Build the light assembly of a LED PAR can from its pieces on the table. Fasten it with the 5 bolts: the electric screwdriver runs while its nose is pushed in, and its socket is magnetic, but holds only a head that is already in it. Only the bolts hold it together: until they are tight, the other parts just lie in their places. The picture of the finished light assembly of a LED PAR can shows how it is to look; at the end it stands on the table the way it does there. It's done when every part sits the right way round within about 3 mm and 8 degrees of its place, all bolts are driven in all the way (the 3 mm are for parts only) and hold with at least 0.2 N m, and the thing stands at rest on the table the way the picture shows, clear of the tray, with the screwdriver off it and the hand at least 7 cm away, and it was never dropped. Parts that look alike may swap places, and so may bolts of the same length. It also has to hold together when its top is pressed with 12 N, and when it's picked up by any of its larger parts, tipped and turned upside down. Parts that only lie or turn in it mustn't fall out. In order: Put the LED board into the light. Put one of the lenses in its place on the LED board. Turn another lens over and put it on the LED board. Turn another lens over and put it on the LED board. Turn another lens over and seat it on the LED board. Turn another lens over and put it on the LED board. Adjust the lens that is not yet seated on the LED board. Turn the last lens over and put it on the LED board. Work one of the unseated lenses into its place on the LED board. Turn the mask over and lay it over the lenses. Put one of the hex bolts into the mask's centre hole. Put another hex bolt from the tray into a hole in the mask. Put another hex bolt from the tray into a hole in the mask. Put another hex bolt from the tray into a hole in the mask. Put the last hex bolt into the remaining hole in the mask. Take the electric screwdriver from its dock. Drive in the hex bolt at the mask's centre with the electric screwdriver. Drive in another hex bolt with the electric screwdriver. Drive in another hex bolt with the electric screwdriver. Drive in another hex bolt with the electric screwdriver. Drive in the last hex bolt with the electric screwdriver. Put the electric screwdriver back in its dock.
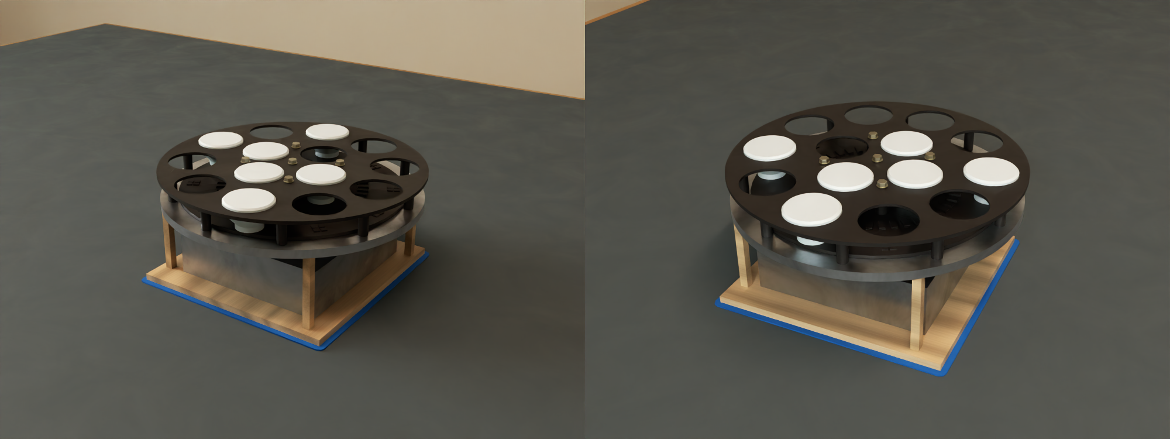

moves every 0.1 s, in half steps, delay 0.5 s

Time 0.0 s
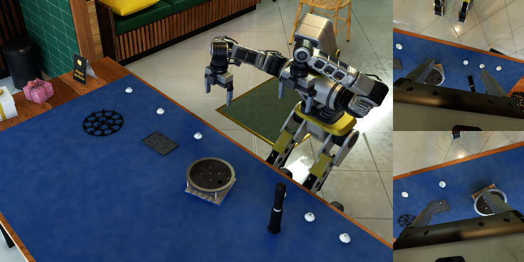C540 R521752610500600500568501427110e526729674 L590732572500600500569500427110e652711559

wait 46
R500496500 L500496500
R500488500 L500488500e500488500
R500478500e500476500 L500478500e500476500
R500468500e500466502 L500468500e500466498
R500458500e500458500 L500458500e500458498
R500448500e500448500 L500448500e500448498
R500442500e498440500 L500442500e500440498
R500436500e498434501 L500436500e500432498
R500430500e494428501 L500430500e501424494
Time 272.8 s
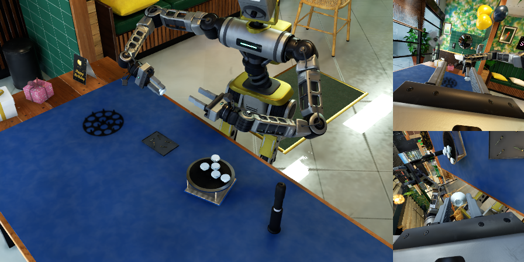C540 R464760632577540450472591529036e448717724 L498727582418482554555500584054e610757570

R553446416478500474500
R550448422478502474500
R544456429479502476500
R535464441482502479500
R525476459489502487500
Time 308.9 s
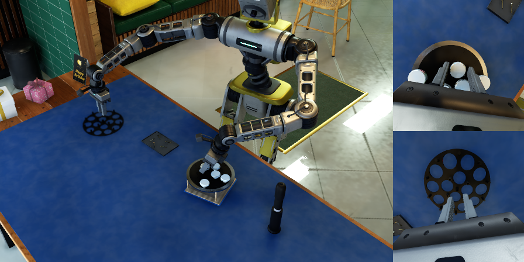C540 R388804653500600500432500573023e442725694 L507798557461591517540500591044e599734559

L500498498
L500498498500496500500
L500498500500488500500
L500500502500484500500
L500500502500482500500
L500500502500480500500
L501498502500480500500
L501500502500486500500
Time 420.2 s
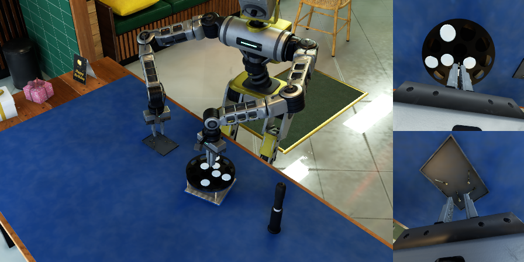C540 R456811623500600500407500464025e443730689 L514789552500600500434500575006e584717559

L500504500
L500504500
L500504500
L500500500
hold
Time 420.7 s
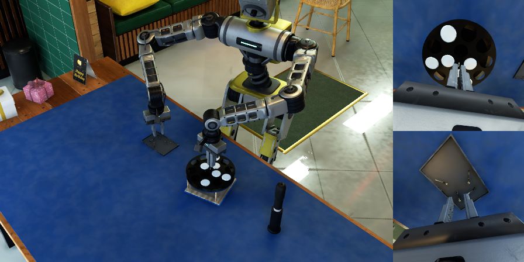C540 R456811623500600500407500464025e443730689 L514789551500600500434500575006e584718559

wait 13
L500500502
L501502502
L501502502
L501502502
L500502502
hold
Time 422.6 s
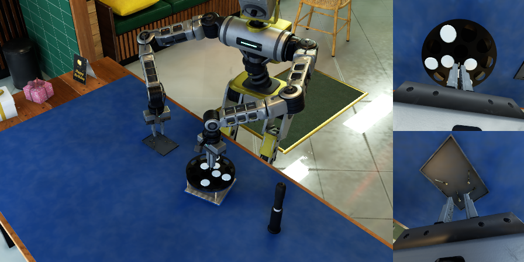C540 R456811623500600500407500464025e443730689 L514790551500600500434500575006e584718559

L498502500
hold
L500502498
hold
L502502499
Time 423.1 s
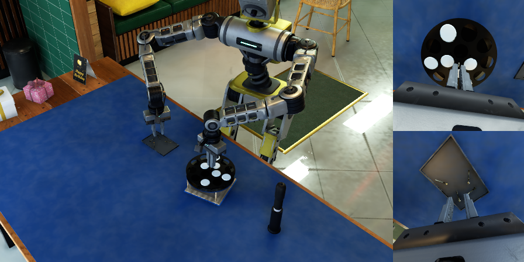C540 R456811623500600500407500464025e443730689 L514790552500600499434500575006e584718559

L502502500
hold
L500502500
L500502500
L500502500
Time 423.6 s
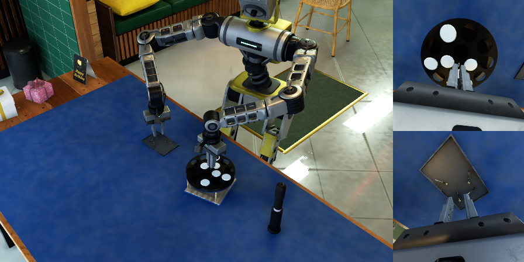C540 R456811623500600500407500464025e443730689 L514791552500600500434500575006e584718559

L500502500
hold
hold
hold
Le501520502
hold
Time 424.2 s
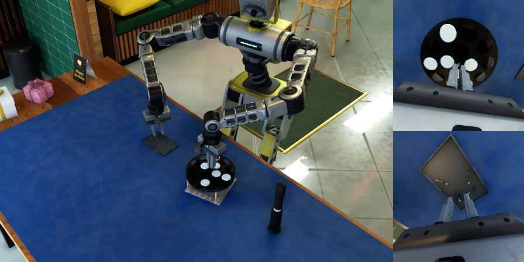C540 R456811623500600500407500464025e443730689 L514791552500600500434500575006e584719559

L502504500
L502508500
L502508500
L502508499
L502510499
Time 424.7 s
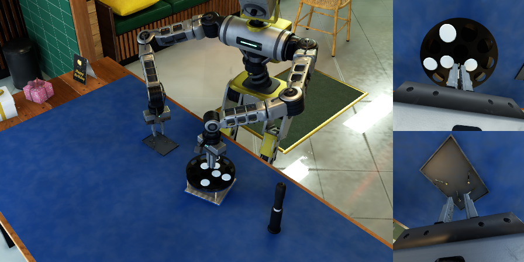C540 R456811623500600500407500464025e443729689 L514791552500600500434500575006e584720560

L502510500
L502508500
hold
L502504499
L502506499
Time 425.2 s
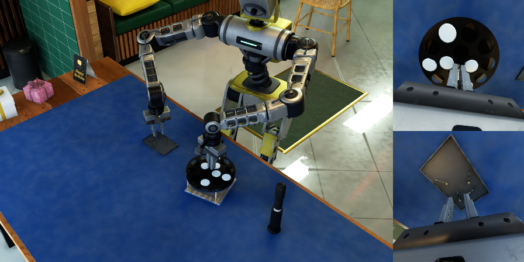C540 R456811623500600500407500464025e443729688 L514793552499600500434500575006e585722560

L502506500
L500500500
L502498500
hold
L502498500
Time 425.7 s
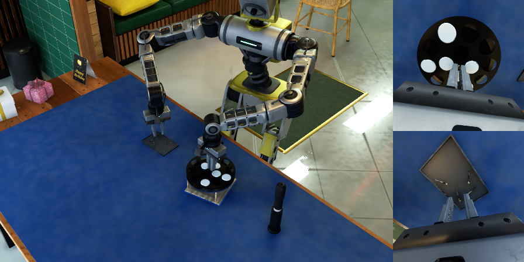C540 R456811623500600500407500464025e443729689 L514795552499600500434500575006e584723560

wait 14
L502498499
L502496499
L500496500
hold
L500498502
hold
L500500502
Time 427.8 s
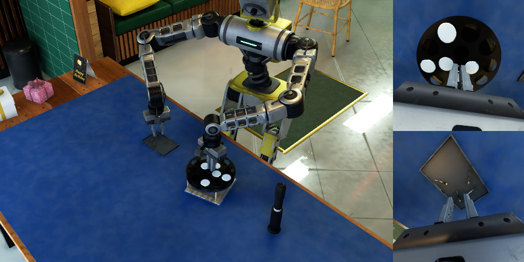C540 R456811623500600500407500464025e443729689 L514795552499600499434500575006e584723560

L498502501
hold
hold
hold
hold
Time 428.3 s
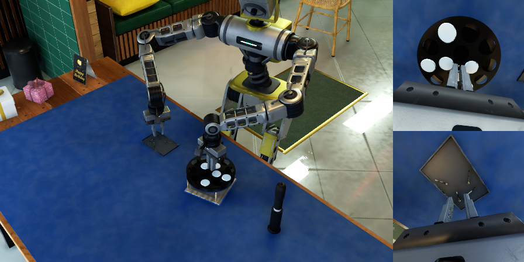C540 R456811623500600500407500464025e443729688 L514794552500600499434500575006e584723560

hold
hold
hold
hold
hold
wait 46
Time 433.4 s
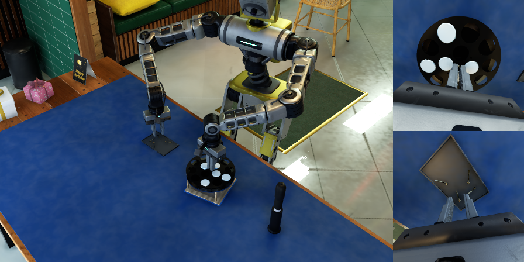C540 R456811623500600500407500464025e443729689 L514795552500600499434500575006e584723560

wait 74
L500500500500500500514
L500500500500500500508
hold
hold
hold
hold
R500500500500500500486
R500502500
R502504500
R502508500
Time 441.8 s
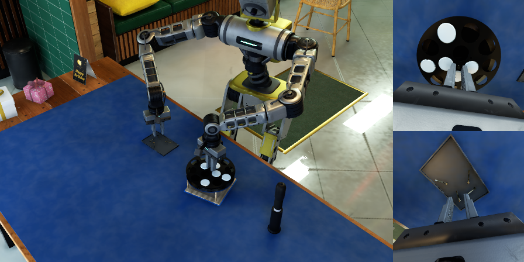C540 R456811623500600500407500464025e443729689 L514795552500600499434500575014e584723560

R502512500
R500512500
R500512502
R500510502
R502510500
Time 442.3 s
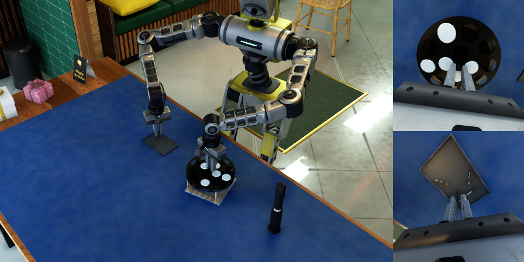C540 R456811623500600500407500464011e443729688 L514795552500600499434500575014e584723560

R502510499
R500508500
R498506500
R500506498
R502506499
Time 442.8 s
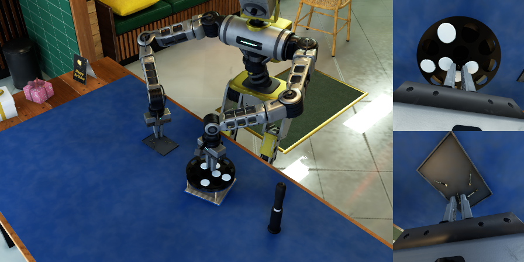C540 R456814623500600500407500464011e443730688 L514795552500600499434500575014e584723560

R502504499
hold
R500502498
R498504500
hold
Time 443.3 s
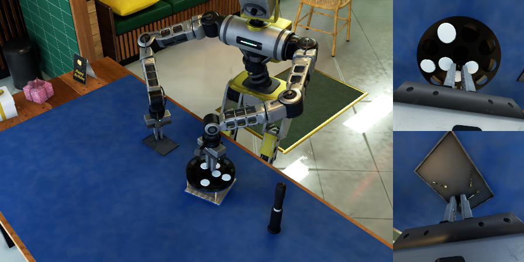C540 R456816623500600500407500464011e444731687 L514795552500600499434500575014e584723560

R500500500
R498500501
hold
hold
hold
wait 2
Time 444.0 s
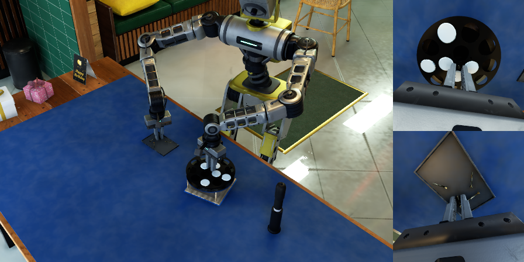C540 R456817623500600500407500464011e444732687 L514795552500600499434500575014e584723560

hold
R500500500500500500488
hold
L500498500
L500496500
L500494498
R500496500 L500492498
R502492500 L500492500
R502482500 L500490502
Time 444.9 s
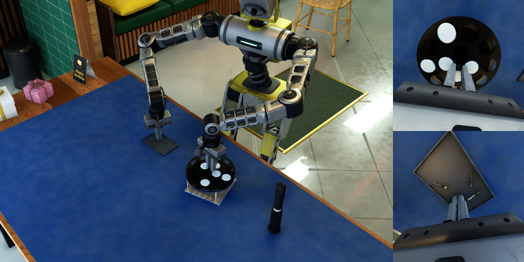C540 R456817623500600500407500464002e444732687 L514795552500600499434500575014e584723560

R502472500 L500488502
R503464497499504498500 L500486500
R506464491499510494500 L500486500
R511470482497520487500 L498484501
R514476475494530482500 L495482503
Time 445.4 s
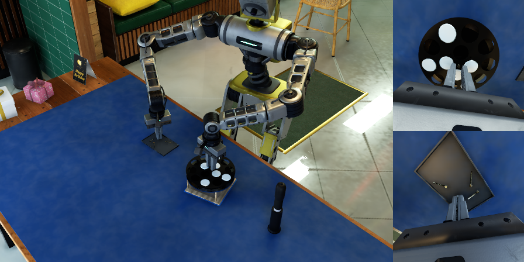C540 R456816623500600500407500464001e444731687 L514793552500600499434500575014e584722560

R520480470494540476500 L492480506
R525484465495544470500 L490478508500500500505
R527484459495546468500 L485478509
R527482459498548467500 L481478510500500500497
R524482461502546466500 L478476513
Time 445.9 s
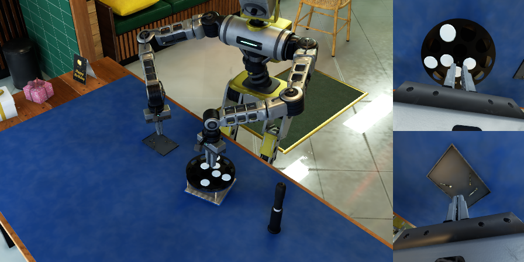C540 R458807620506600498404506474001e443729689 L514789552500600499434500575014e584720560

R524482461504544466500 L478476515
R525482459507544465500 L475476519
R525482459509544463500 L472474522
R527482459510540461500 L468472523
R526480461511540462500 L468472521
